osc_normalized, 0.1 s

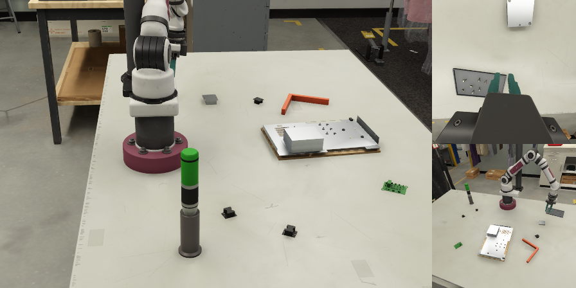R 58 391 814, -9 -6 -99, -7 -100 7, 18. Camera 1 -1324 1496, 11 88 -47, 99 -11 2

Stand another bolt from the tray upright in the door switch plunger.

[-0.101, 0.088, -0.023, 0.019, -0.040, 0.017, 0.55]
